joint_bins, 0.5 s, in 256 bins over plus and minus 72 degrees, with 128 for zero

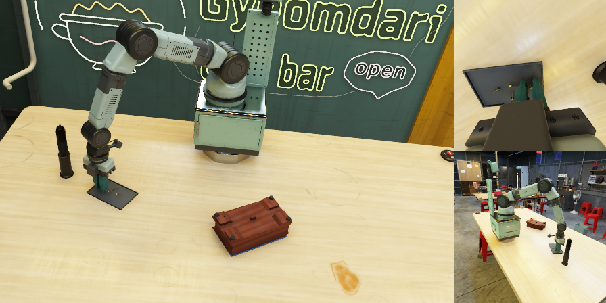R joints 56 61 3 97 -8 22 -24, 298 -424 775, 0 0 -100, -38 -93 0, 13. Camera 1511 -35 1917, -79 2 -61, -4 99 9

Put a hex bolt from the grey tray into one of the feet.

132 120 129 139 128 121 126 82
